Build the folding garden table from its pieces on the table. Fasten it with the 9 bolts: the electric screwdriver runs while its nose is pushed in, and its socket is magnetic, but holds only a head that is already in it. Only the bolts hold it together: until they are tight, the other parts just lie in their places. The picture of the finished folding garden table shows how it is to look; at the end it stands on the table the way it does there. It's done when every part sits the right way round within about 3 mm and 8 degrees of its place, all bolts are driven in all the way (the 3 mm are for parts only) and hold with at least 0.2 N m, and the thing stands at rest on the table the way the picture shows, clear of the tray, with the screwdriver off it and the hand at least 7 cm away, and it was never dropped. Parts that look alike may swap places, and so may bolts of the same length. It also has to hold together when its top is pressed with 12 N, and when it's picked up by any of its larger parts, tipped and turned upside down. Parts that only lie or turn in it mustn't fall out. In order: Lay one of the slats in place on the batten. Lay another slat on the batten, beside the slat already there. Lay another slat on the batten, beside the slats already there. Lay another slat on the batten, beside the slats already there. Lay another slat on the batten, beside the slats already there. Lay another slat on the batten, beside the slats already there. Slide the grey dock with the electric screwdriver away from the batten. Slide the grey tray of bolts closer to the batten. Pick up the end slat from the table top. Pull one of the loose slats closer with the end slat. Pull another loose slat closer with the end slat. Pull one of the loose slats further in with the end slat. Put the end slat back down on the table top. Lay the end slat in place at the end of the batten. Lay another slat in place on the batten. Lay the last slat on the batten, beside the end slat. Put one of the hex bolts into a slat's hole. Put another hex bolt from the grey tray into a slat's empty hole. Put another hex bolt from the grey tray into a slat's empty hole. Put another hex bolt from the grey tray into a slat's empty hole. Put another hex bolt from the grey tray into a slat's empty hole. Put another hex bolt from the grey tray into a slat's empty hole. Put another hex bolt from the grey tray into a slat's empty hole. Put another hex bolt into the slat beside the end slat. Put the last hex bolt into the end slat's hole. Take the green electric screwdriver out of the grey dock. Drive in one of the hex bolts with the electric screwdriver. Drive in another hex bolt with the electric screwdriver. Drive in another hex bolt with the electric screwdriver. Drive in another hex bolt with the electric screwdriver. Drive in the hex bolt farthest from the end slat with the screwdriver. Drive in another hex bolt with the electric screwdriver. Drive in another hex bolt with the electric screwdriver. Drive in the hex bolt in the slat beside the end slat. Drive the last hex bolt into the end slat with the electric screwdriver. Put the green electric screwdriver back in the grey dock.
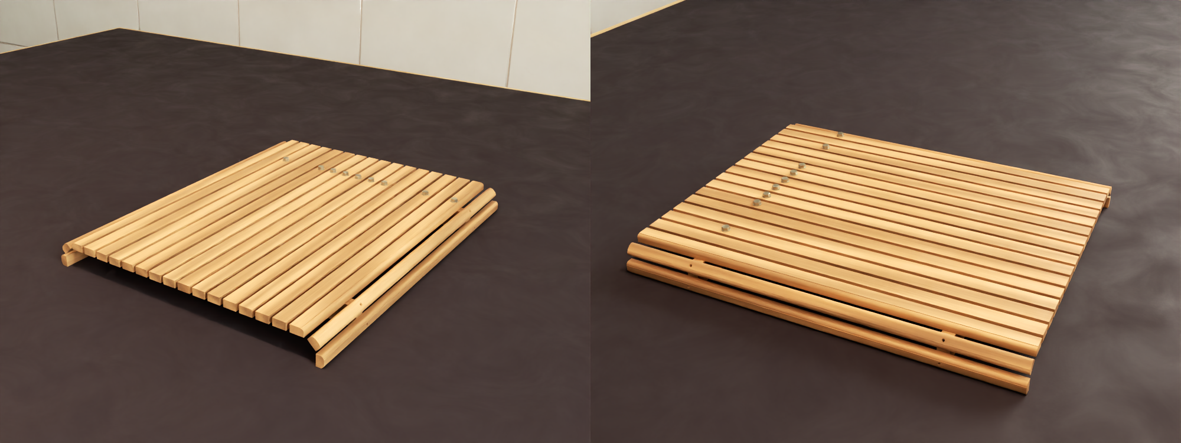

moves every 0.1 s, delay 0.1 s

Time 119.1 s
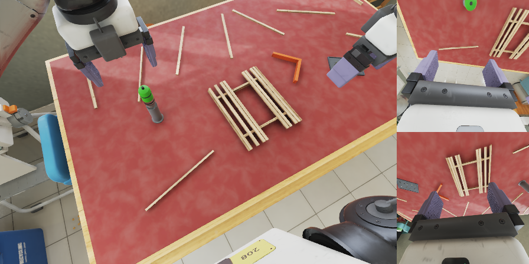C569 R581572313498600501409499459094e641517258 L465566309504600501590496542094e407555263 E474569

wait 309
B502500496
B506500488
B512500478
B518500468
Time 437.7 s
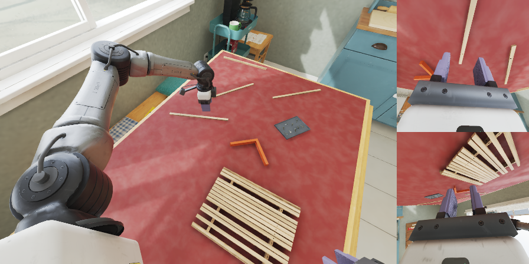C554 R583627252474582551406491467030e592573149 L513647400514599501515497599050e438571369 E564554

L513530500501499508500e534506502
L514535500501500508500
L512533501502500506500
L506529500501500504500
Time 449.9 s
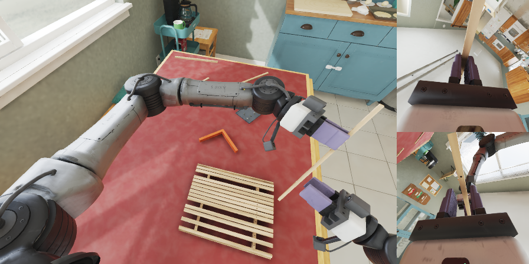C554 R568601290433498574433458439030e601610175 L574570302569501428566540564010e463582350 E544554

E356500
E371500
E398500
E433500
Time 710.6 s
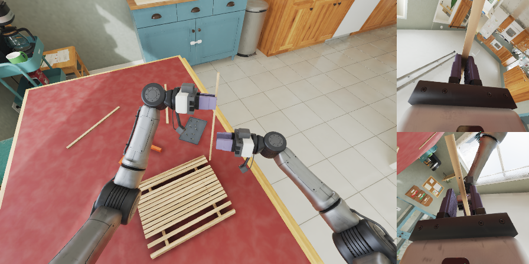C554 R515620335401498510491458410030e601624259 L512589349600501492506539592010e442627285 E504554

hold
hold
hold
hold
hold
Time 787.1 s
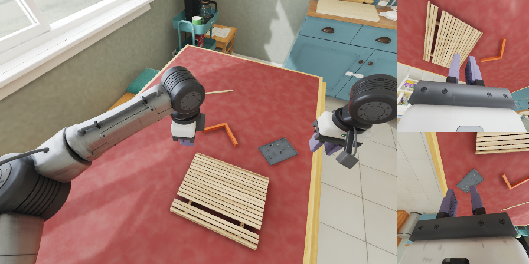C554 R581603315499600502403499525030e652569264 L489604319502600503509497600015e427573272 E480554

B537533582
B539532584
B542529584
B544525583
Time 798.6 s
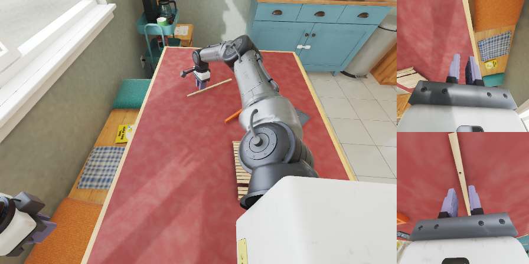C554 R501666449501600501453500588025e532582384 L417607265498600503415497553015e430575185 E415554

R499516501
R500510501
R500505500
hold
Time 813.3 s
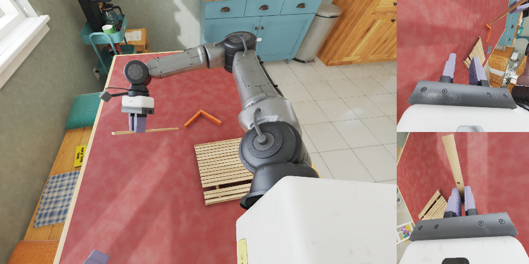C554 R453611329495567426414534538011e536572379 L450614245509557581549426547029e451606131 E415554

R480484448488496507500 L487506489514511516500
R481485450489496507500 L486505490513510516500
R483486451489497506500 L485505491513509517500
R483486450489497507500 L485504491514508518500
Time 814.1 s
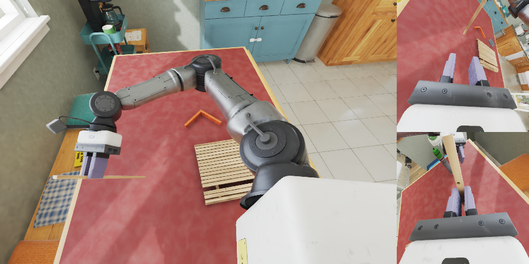C554 R438600285492538408405525518011e510586373 L438618237511527596587452503029e465615119 E415554

R487490449489498507500 L486503493513504518500
R487489448489498507500 L485502493513503518500
R487488447489499508500 L484502493513502518500
R487486446489499509500 L485502493512502517500
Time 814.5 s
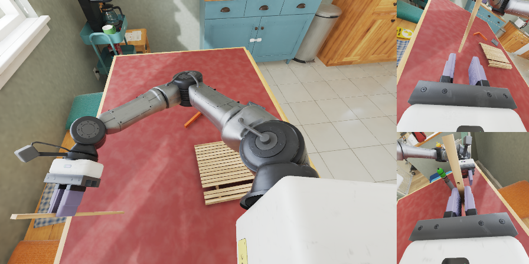C554 R432596263492522403402517512011e496595365 L432620234512512599597476491029e472626121 E415554

R489484448489500508500e466516469 L488502494510501515500
R490485454490500507500 L491501496507500511500
R492487464492500506500 L495500499505500507500
R494491475495500504500 L498500500
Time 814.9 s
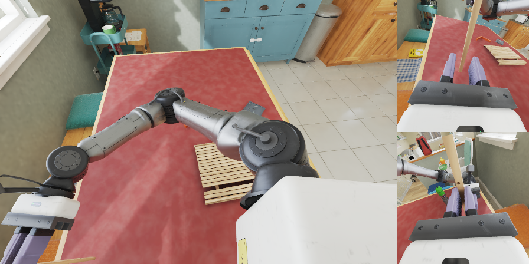C554 R428590242492507401401507509011e482603352 L427620232512501599599497488029e477634126 E415554

R496494484497500502500
L500500500
hold
hold
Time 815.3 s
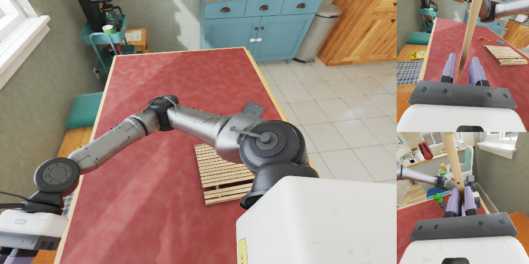C554 R426587236491502400401505509011e477605346 L427620232512500599599498488029e477635127 E415554

R501500500
hold
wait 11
E505500
E522501
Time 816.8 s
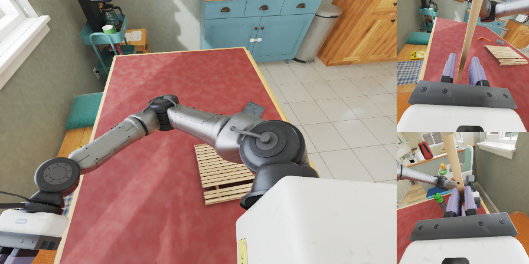C554 R427587236491503400401505509011e477605346 L427621232512500599599498488029e477635127 E415554

E550502
E582503
E613505
E637506
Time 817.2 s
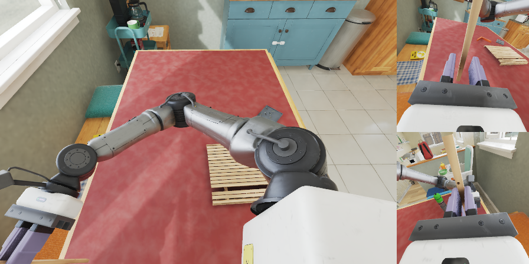C554 R423588248480503402402505520011e485606351 L422621244523500597597498477029e461636133 E424554

E654507
E661507
E659507
E648506
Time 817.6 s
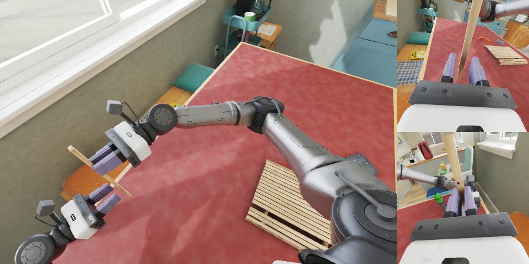C556 R449590286430503429429505570011e557607339 L446623282572500569569498428029e418637169 E459556

E629505
E601504
E568503
hold
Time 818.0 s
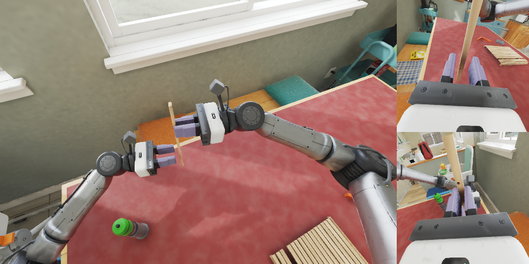C557 R487591307402503482482505598011e607608288 L483624306599500515515498401029e395638230 E492557

hold
hold
hold
hold
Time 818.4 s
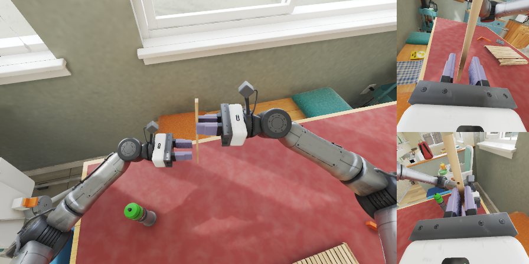C558 R496592307400503500501505600011e610610266 L492625307600500496496498400029e392640247 E500558

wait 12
L500500500500500500492
L502500500
L505500499
L508501499
L508501499
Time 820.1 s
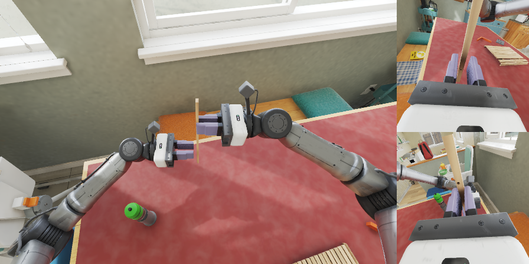C558 R496592307400503501501505600011e610610266 L494625306600500496496498400021e392640248 E500558

L507501500
L505500500
L503500500
hold
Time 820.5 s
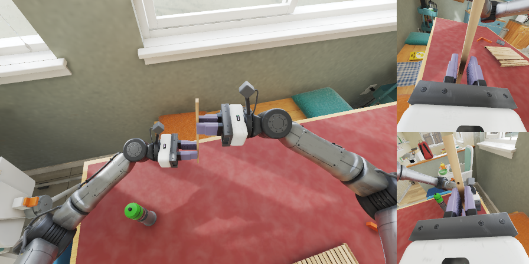C558 R496592307400503501501505600011e610610266 L496625306600500496496498400021e394640249 E500558

hold
L500500500500500500478
hold
hold
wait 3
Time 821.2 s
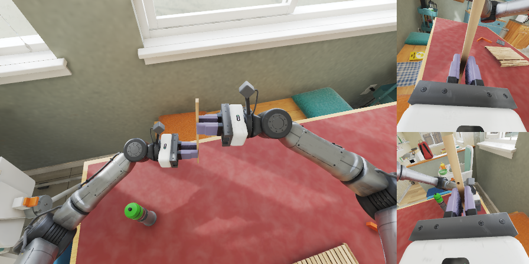C558 R497592307400503501501505600011e610610266 L497626306600500496496498400011e394640249 E500558

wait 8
R500500500500500500514
R500500500500500500509
hold
hold
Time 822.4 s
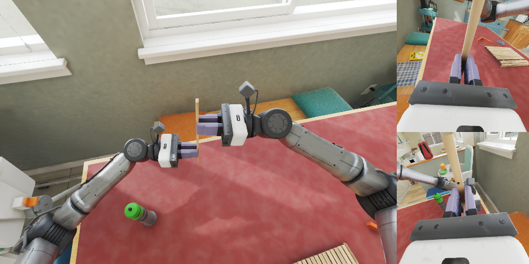C558 R497592307400503501501505600016e610610266 L497626306600500496496498400010e394640249 E500558

hold
hold
R500500500500500500510
R504500500
R509500500
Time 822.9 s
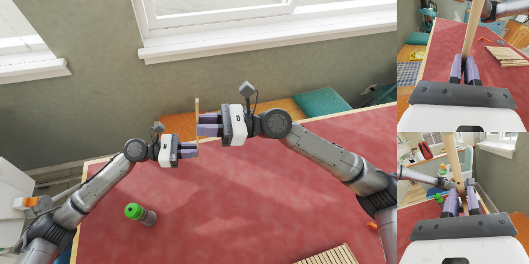C558 R496592307400503501501505600020e610610266 L497626306600500496496498400010e394640249 E500558

R519500500
R527500500
R526500500
R520500501
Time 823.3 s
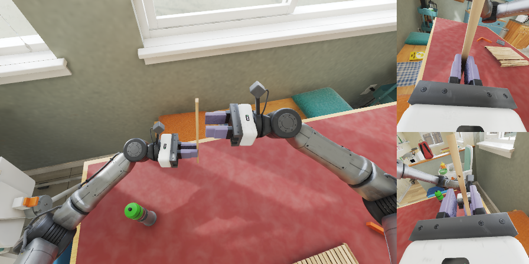C558 R504592307400503501501505600030e614610261 L497626306600500496496498400010e394640249 E500558

R511500501 L500500500
hold
hold
hold
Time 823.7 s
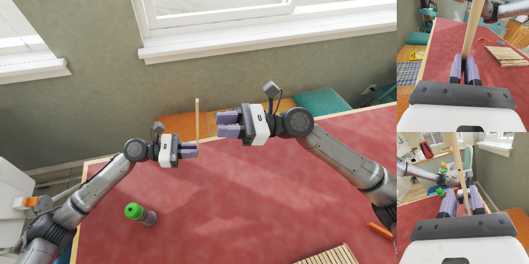C558 R509592307400503501501505600030e617611258 L497626306600500496496498400010e394640249 E500558

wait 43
R500497500 L500498500
R500492500e501490501 L500492500e497491502
R500485500e501483500 L500485500e497482501
R500478500e501477499 L500478500e499476500
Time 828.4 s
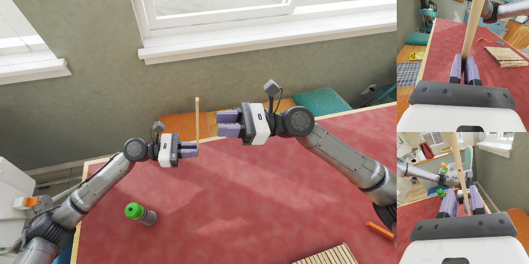C558 R515585309400502500500505600030e623604261 L502618308600500497497498400010e400634250 E500558

R500473500e500473499 L500473500e500473499
R500469500e500469500 L500469500e500469499
R500467500e500466499 L499466501e501465499
R500466500e499465498 L499466501e502462497
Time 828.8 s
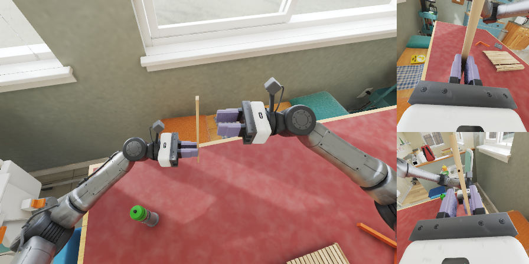C557 R513584311400503500500505600030e622605265 L501618310600500497497498400010e398635253 E500558

R500467500e498465496 L500467500e503462495
R500469500e497467495 L501470499e505462493
R500474500e496472494 L501474500e506465492
R500480500e496477493 L500480500e507470491
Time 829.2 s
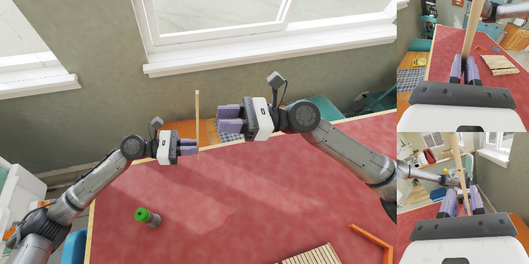C558 R514582311400503501501505600030e623603264 L501616310600500496496498400010e397634255 E500558

R499487500e495484493 L500486500e507476490
Re496492494 Le506484491
R500499500
hold
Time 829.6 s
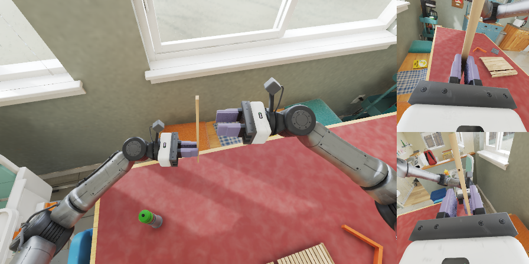C558 R516586309400503500500505600030e625605262 L504620308600500496496498400010e400635252 E500558

hold
hold
hold
hold
B499500499
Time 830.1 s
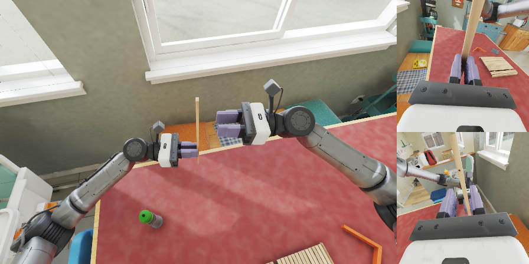C558 R516588309400503500500505600030e625606261 L503621308600500497497498400010e401636251 E500558

B493499492
B483496482
B472493470
L502501497 B462491460
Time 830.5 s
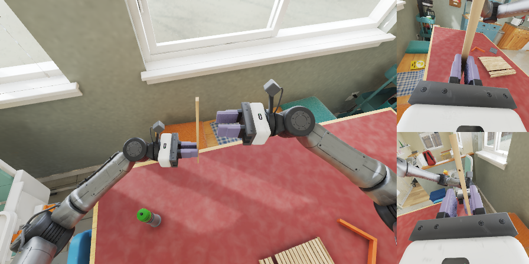C558 R514590309400502500501505600030e622608264 L502623308600500496496498400010e398638252 E500558

B453488451
B447484444
B442480438
B438476434
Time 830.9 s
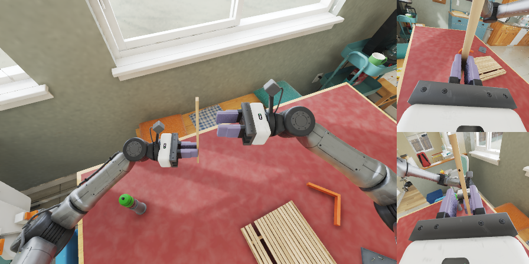C556 R516586309400503501501505600030e621604266 L503620308600500495495498400010e397635253 E500558

B437472431
B438468430
B441466431
B445465435
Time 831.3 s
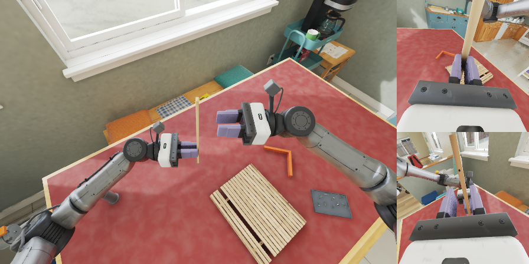C557 R517587307400503503503505600030e621606263 L504621306600500494494498400010e396636253 E500558

B452465440
B459467447
B467471454
B475476463
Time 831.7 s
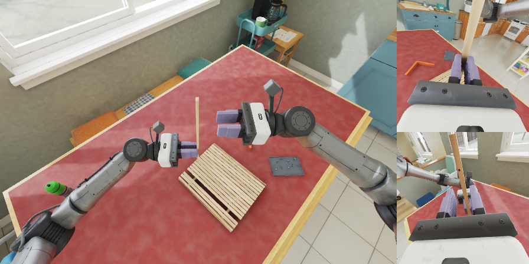C557 R516588309400503502502505600030e620606263 L503621308600500495495498400010e396636253 E500558

B482483473
B490490485
hold
hold
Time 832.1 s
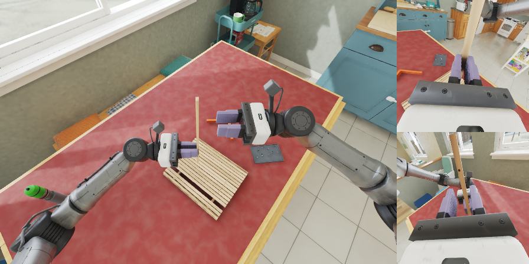C558 R514588310400503500500505600030e622606263 L501621309600500497497498400010e398636253 E500558

hold
hold
hold
hold
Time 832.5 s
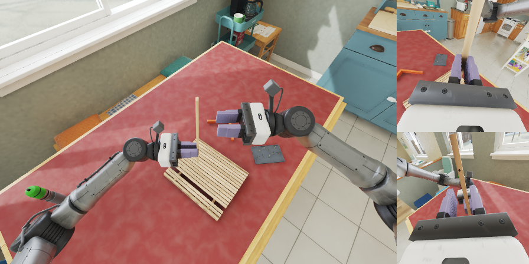C558 R513588311400503500500505600030e622606263 L501621310600500497497498400010e398636252 E500558

hold
hold
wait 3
R500501500 L500501500
R500504500 L500504500
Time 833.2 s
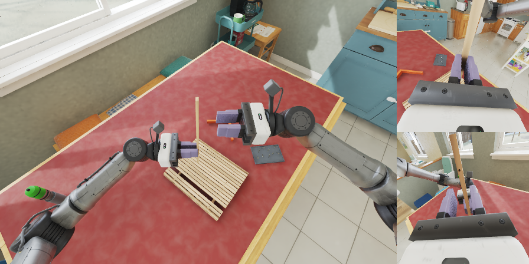C558 R513588311400503500500505600030e622606263 L501621310600500497497498400010e398636252 E500558

R500511500e500511500 L500511500e500511500
R500518500e500519501 L500518500e499520501
R500524500e500526501 L500524500e499526501
R500527500e500528501 L500527500e499529501
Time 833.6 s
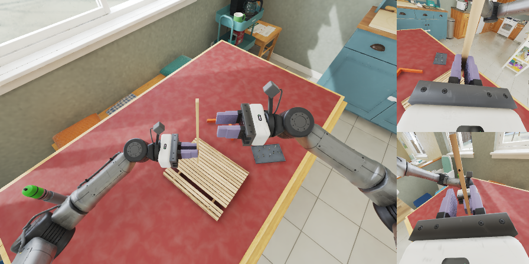C558 R510592310400503500500505600030e618610262 L497625309600500497497498400010e395640251 E500558

R500532500e500532501 L500532500e499533501
R500534500e501535501 L500534499e498536502
R500534500e502535503 L500534500e497538504
R500531500e503533504 L500531500e496538506
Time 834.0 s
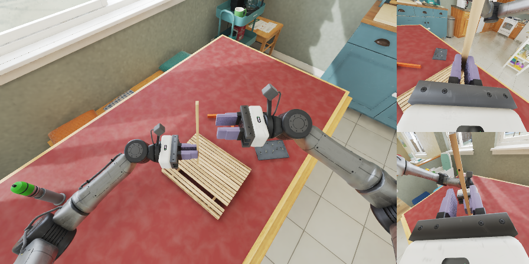C558 R514594309400503501501505600030e621611260 L501627308600500496496498400010e399640250 E500558

R500527500e504531506 L500527500e495537507
R500522500e504526507 L500522500e494533508
R500516500e505519507 L500516500e494527509
R500508500e505511507 L500508500e494519508
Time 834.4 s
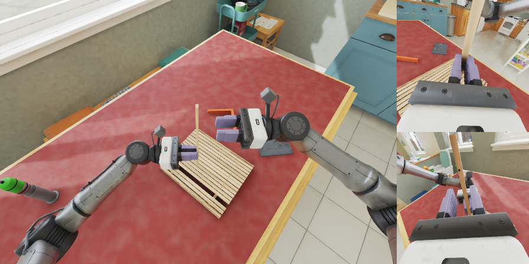C559 R511591310400503500501505600030e619608260 L498624309600500496496498400010e397636250 E500558

hold
hold
hold
hold
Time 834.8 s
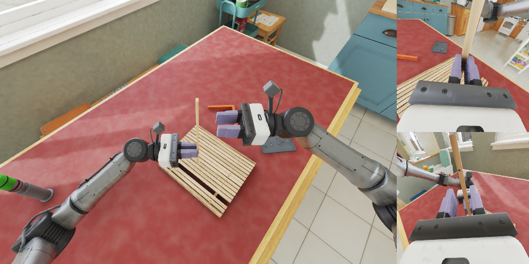C557 R509587312400502499499505600030e618605265 L497621311600500498498498400010e395635253 E500558

hold
hold
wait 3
L502502498496500502500
L503503497491499506500
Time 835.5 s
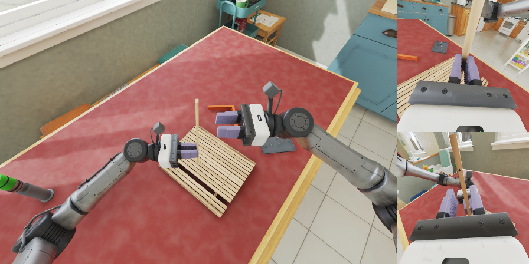C557 R509588312400503499499505600030e618606265 L497621311600500498498498400010e395635253 E500558

L505506494484498510500
L506509492478497514500
L508513489472495518500
L508515488469493520500
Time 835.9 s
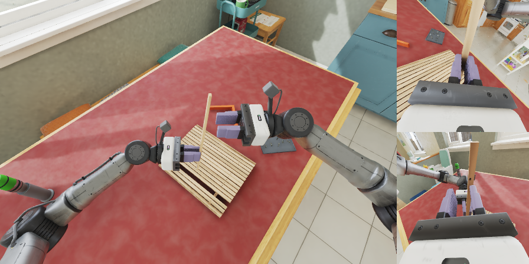C557 R509588312400503499499505600030e618606265 L499624309599512499502476403010e390629257 E500558

L508516489468491521500e491457529
L507517489469488521500
L506517490471486520500
L506518490471483520500e512489516
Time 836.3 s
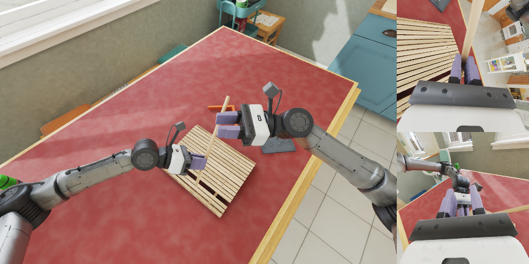C557 R509588312400502499499505600030e618606265 L502630304592540499526441424010e387612268 E500558

L506519490471481521500
L505520491473479522500
L505519492475476522500
L504517491476473522500
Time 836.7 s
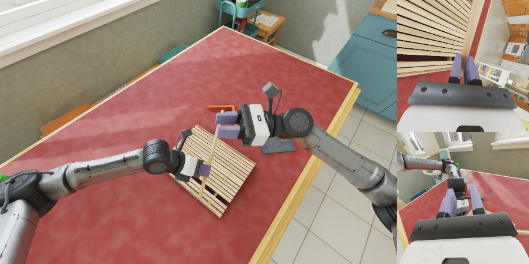C557 R509588312400503499499505600030e618606265 L505638300575566500561430463010e393609275 E500558

L503515491477470523500
L503511491480467524500
L503509492483465524500
L503513492486465524500
